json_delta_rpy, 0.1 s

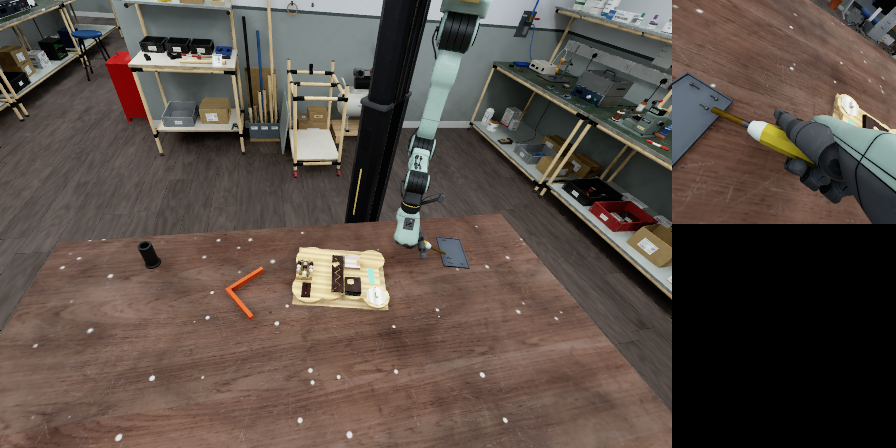R 231 -382 788, -17 37 -91, 41 -82 -40, 0, tips 80 114 95, 28 41 85, 7 38 70, -16 37 60. Base. Camera 407 -1215 1592, -37 64 -68, 82 57 9

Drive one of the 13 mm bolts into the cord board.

{"arm": {"position": {"x": 0.2, "y": 0.2, "z": -1.7}}}
